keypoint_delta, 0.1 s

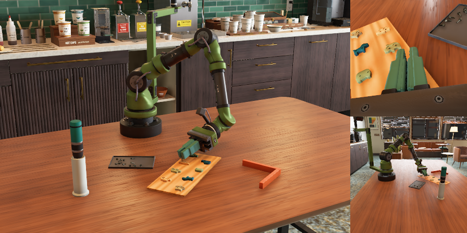R 25 563 1387, -70 31 -64, -67 0 74, 6. Camera 605, 0 30 95, 100 0 0

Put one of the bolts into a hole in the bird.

R501503500496500505504500496
